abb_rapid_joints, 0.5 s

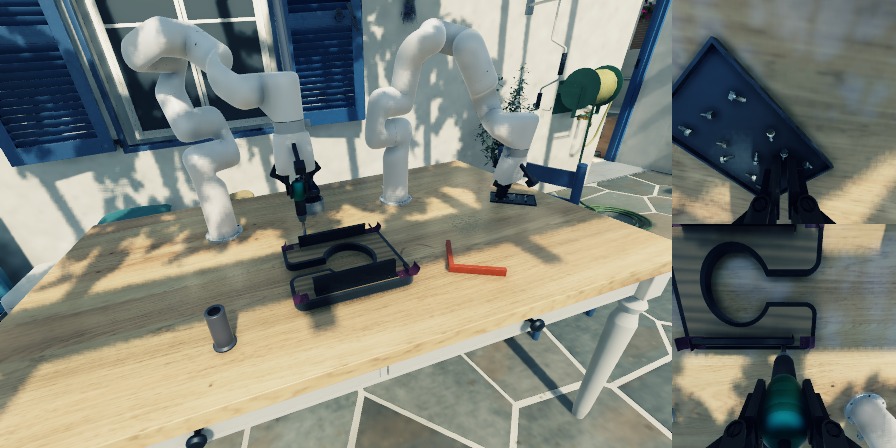R joints 34 -23 11 143 5 61 43, 296 -81 207, -1 -1 -100, -2 -100 1, 36. L joints -11 15 -47 142 9 33 -58, 238 675 30, -14 -2 -99, 13 -99 0, 7. Camera 1072 -184 487, -86 22 -46, 29 95 -8
T_ROB_R: MoveAbsJ [34.2,-23.5,11.3,142.8,5.0,60.8,43.1], vmax, fine, tool0;
T_ROB_R: g_MoveTo 36.3;
T_ROB_L: MoveAbsJ [-11.1,15.4,-47.4,141.6,8.8,33.3,-58.2], vmax, fine, tool0;
T_ROB_L: g_MoveTo 6.8;

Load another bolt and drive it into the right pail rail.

T_ROB_R: MoveAbsJ [34.2,-23.3,11.2,143.4,5.0,60.1,42.9], vmax, fine, tool0;
T_ROB_R: g_MoveTo 0.0;
T_ROB_L: MoveAbsJ [-11.2,15.6,-47.2,141.6,9.1,33.2,-58.3], vmax, fine, tool0;
T_ROB_L: g_MoveTo 8.4;
